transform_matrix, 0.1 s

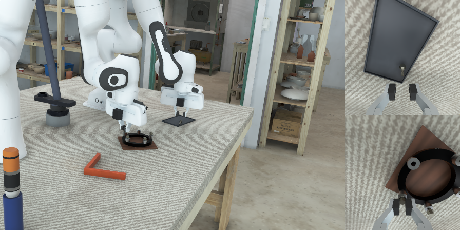R 333 -21 54, 0 1 -100, 94 -34 0, 9. L 449 304 55, 0 0 -100, 99 14 0, 22. Camera 952 -1217 528, -32 90 -29, 93 36 9
right matrix: 0.342 0.940 0.001 0.333 0.940 -0.342 0.008 -0.021 0.008 -0.002 -1.000 0.054; gripper: 0.009
left matrix: -0.135 0.991 0.001 0.449 0.991 0.135 -0.003 0.304 -0.003 0.000 -1.000 0.055; gripper: 0.022

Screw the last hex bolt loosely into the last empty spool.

right matrix: 0.633 0.774 -0.002 0.333 0.774 -0.633 0.004 -0.021 0.002 -0.004 -1.000 0.052; gripper: 0.006
